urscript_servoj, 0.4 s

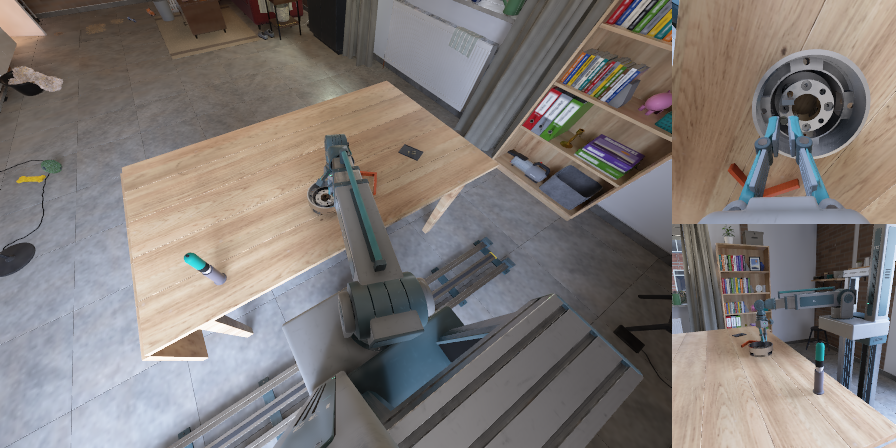R joints 19 86 45 41 4 -91 -138, 554 -160 98, -5 8 -100, 88 48 0, 11. Torso joints 630. Base. Camera 14 136 844, 45 -26 -85, -50 -87 0
servoj([0.3341, 1.5065, 0.045, 0.041, 0.0622, -1.5796, -2.4106])
rq_move(227)
set_torso([0.630])
set_base([0.000, 0.000, 0.0000])

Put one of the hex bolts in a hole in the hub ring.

servoj([0.3341, 1.4852, 0.046, 0.041, 0.0621, -1.5578, -2.4120])
rq_move(241)
